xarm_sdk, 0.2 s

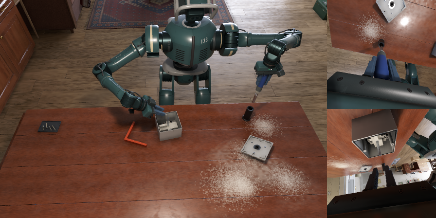R 409 -174 177, -14 75 -64, -98 -18 0, 20. L 338 333 296, 0 0 -100, -1 -100 0, 29. Base. Camera 1181 -189 1121, -64 2 -77, 4 100 -1
right.set_servo_cartesian([409.3, -173.9, 177.5, 179.7, 50.2, -79.6])
right.set_gripper_position(153)
left.set_servo_cartesian([337.9, 333.0, 295.6, 179.8, 0.1, -0.7])
left.set_gripper_position(225)
base.move(0.0, 0.0, 0.0)

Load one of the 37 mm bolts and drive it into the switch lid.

right.set_servo_cartesian([409.2, -174.0, 177.5, 179.7, 50.1, -79.5])
left.set_servo_cartesian([337.8, 332.9, 296.3, 179.8, 0.1, -0.6])
left.set_gripper_position(0)
base.move(0.0, -2.2, 0.0)
